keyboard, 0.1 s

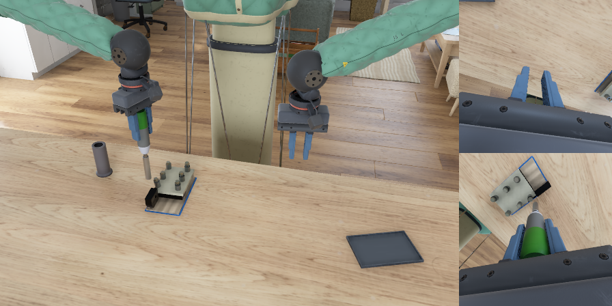R -217 514 868, 0 100 0, -56 0 -83, 31. L 164 540 810, 0 100 0, -100 0 9, 22. Base. Camera 721, 0 55 83, 100 0 0

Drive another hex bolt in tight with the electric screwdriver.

R> a10 r12 w1 x31
